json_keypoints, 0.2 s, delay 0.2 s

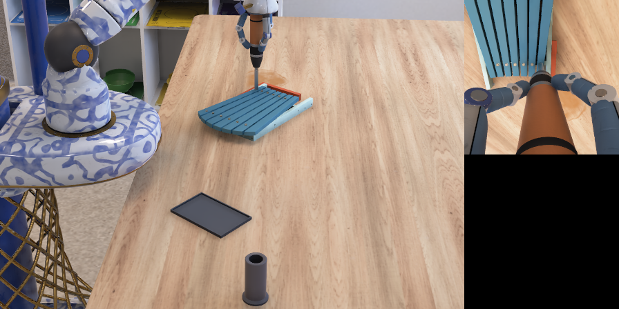R 431 461 168, -5 -3 -100, -43 90 0, 29, tips 0 -23 146, 26 6 146, -11 15 144. Base. Camera 501 -1493 903, -6 87 -48, 100 7 0
{"arm": {"points": [436.0, 464.2, 287.4, 441.2, 438.8, 167.6, 419.9, 483.5, 167.5], "thumb": [0.0, -23.2, 146.0], "index": [25.7, 6.3, 146.3], "middle": [-11.3, 14.7, 143.6]}, "base": [0.0, 0.0, 0.000]}

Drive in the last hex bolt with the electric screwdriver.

{"arm": {"points": [436.2, 464.3, 274.2, 437.5, 445.3, 154.4, 422.6, 476.7, 154.4], "thumb": [-1.0, -0.3, 134.2], "index": [-7.4, -4.9, 128.3], "middle": [6.2, -4.2, 129.5]}}
